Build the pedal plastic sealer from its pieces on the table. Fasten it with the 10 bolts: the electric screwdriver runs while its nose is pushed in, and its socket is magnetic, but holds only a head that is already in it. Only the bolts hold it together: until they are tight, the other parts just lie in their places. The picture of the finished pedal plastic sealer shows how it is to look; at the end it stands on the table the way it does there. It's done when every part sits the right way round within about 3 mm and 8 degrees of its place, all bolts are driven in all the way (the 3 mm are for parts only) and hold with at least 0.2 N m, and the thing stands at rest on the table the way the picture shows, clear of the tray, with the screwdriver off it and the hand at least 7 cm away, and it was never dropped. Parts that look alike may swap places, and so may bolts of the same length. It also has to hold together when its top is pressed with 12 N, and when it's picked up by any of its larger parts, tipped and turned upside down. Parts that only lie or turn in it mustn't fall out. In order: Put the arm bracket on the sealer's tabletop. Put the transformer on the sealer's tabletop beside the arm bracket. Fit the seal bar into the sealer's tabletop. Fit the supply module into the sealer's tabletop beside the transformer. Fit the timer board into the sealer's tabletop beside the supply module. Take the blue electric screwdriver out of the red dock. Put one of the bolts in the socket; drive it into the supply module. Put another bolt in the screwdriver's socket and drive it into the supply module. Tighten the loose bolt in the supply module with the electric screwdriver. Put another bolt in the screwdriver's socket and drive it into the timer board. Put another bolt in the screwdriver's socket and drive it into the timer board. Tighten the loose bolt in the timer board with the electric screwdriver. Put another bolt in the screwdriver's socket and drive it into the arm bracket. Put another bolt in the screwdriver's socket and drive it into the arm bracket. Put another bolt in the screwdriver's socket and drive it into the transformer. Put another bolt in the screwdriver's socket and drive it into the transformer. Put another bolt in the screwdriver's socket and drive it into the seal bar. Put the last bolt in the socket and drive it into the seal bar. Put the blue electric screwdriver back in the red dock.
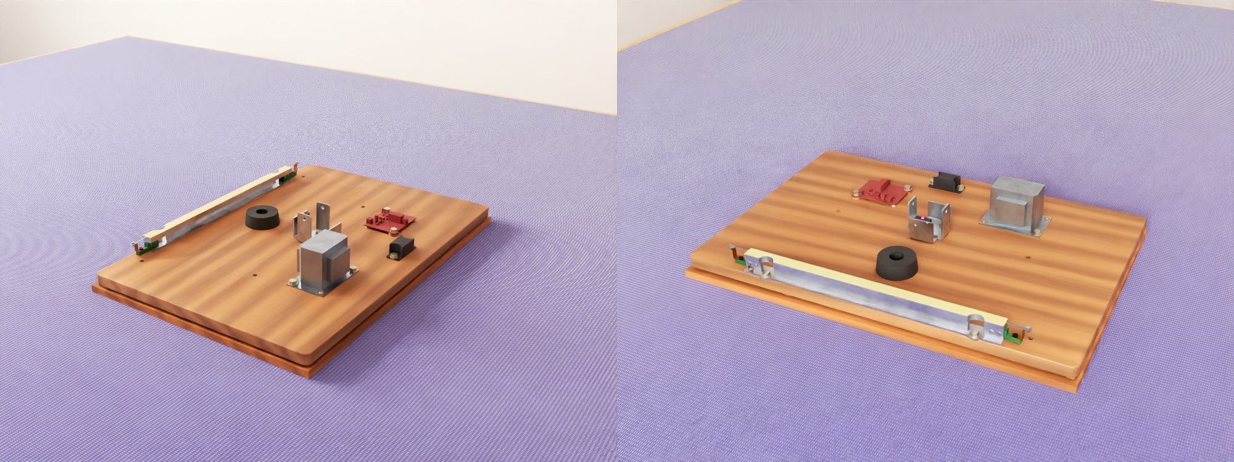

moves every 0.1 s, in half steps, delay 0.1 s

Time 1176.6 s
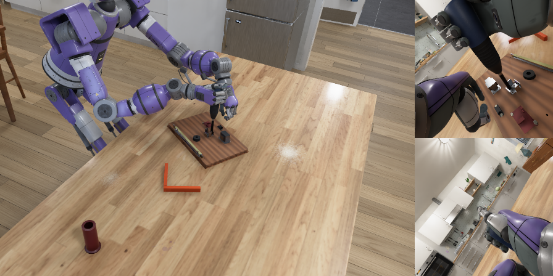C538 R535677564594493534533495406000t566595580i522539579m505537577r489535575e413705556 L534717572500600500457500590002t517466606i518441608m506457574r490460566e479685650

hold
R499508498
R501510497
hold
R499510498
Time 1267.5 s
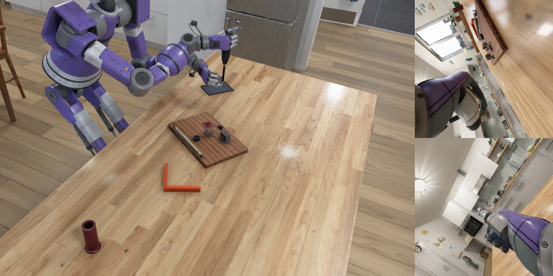C538 R542648636570493571571496430000t566595580i521538578m505536576r489534574e446678567 L534704624597519487513502599000t518461606i519449608m507455563r489457556e429716686

L503498501
hold
hold
L501500502
hold
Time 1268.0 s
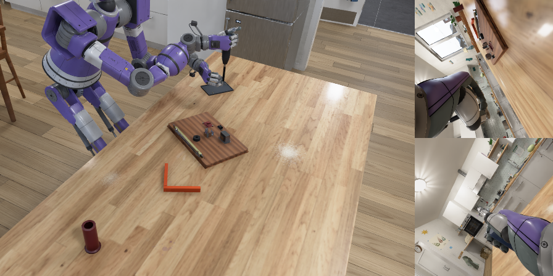C538 R542648636570492571571495430000t566595580i521538578m505536576r489534574e446678567 L534703624597519487513502599000t518461606i519448608m507455563r489457556e430716686

L499500503
hold
hold
R498498501499500503500
L497500499
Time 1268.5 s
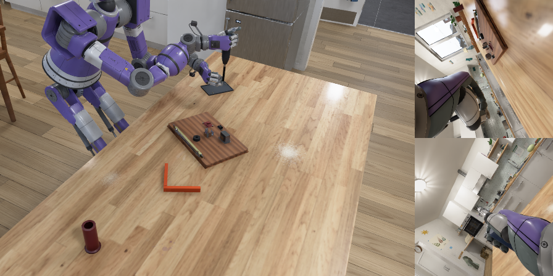C538 R542648636570492571571496430000t566595580i521538578m505536576r489534574e446678567 L534703625597519487513502599000t518461606i519448608m507455563r489457556e430716687

hold
L499500498
L502500499
hold
hold
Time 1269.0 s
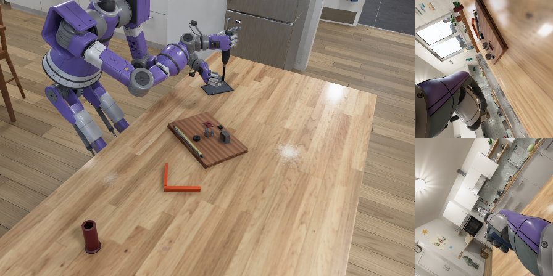C538 R542648637570492571571496430000t566595580i521538578m505536576r489534574e446678567 L534703625597519487513502599000t518461606i519448608m507455563r489457556e430716686

hold
hold
R500500500 Lt500496498
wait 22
L500500500
Lt500498499i500502499
Lt500501500i500499500
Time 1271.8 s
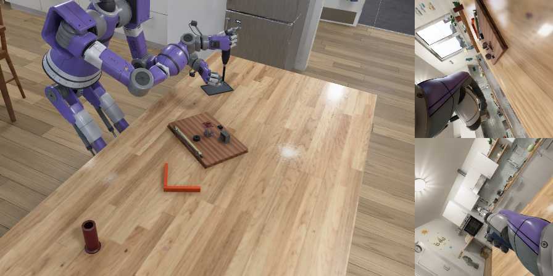C538 R542649636570493571571496430000t566595580i521538578m505536576r489534574e446678567 L534703624597519487513502599000t518461606i519448608m507455563r489457556e430716686

hold
Lt500502500i500498500
Lt500503500i500497500
Lt500505500i499496500
hold
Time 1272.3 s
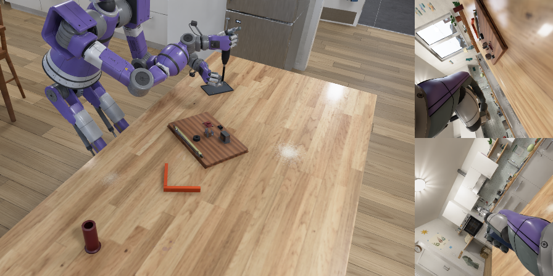C538 R542649636570493571571496430000t566595580i521538578m505536576r489534574e446678567 L534703625597519487513502599000t518465606i519445608m507455563r489457556e430716686

Lt500501500i500496500m500501504r500501504
Li500497500m500502507r500501505
R500498500 Lm500502508r500500506
Lt499499500m500500506r501501505
Lm500499505r501501505
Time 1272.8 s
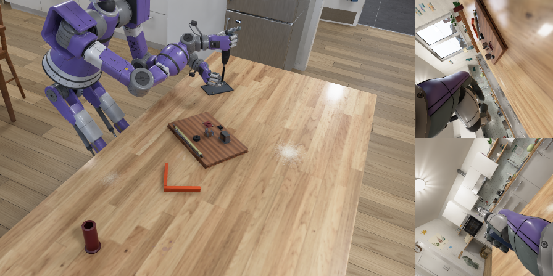C538 R542649636570493571571496430000t566595580i521538578m505536576r489534574e446678567 L534703624597519487513502599001t518466606i519441608m507457571r490458562e430716686

Re504492494 Lr500502504
R500496500e504486491 L497502499r500501502
R500492500e506482490 L492502502
R498488501e508478489 L486502503499500503500
R498488496e508476485 L482502509499498507500
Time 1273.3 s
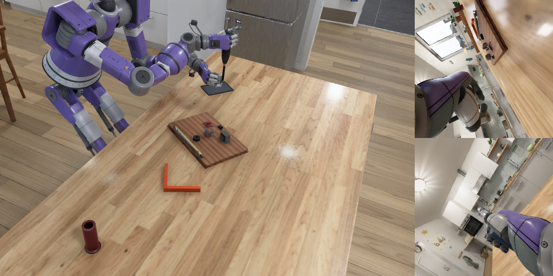C538 R542647637570493571571496430000t566595580i521538578m505536576r489534574e447675565 L533704625597520487513502599001t517465606i519441608m507456574r490460566e428716687

R501486488498502501500e507476483 L484500517498494514500e487502502
R503490471498506501500 L495500530495490525500e506498508
R503496453498508501500e487514484 L509496540494488537500
R504502433498512501500 L523496536491482547500e549496482
R505510417498514501500e476518463 L530496523487476554500e569492476
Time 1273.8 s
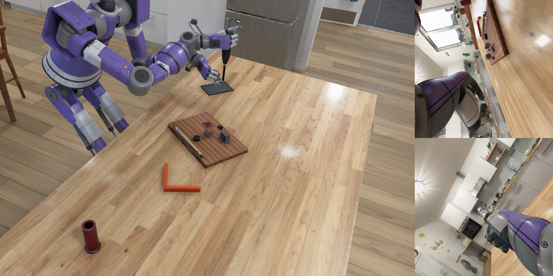C538 R543646627574493567567496426000t566595580i521538578m505536576r489534574e445675561 L533704633590544494502509600001t517465606i519441608m507456574r490460566e432715686

R505510405500516500500e476510454 L531500495485470555500e574490460
R505508401500516500500e475506452 L529502469483466554500e577484454
R508506402497518499500e477502455 L525506443482464552500e576480452
R511504402498518501500e479498459 L522506428481462550500e577474454
R512502404500516500500 L519508423480460548500e575468453
